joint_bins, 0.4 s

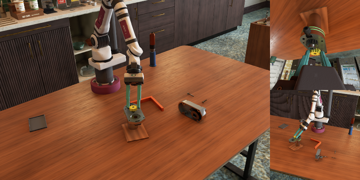R joints 1 26 127 -117 34 -46, 438 -126 136, 51 -48 -71, 68 73 0, 33. Camera 1208 -676 737, -70 52 -49, 61 79 -5

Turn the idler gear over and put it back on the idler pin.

119 135 117 164 143 110 1
